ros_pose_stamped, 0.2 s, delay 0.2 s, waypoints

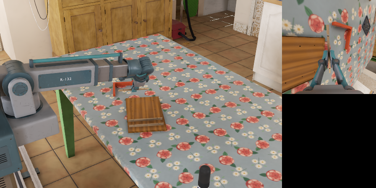R 624 96 77, 6 59 -81, 26 77 58, 5. Base. Camera -121 -1232 914, 44 75 -50, 86 -52 -2
pose: {position: {x: 0.6243, y: 0.0961, z: 0.0768}, orientation: {x: -0.134, y: -0.941, z: -0.310, w: 0.013}}
gripper: {position: 0.0049}
base: {forward: 0.0000, left: 0.0000, turn_left: 0.000}

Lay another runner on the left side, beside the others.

pose: {position: {x: 0.6072, y: 0.0144, z: 0.0736}, orientation: {x: -0.185, y: -0.971, z: -0.149, w: 0.015}}
gripper: {position: 0.0000}
base: {forward: 0.0001, left: 0.0007, turn_left: 0.000}
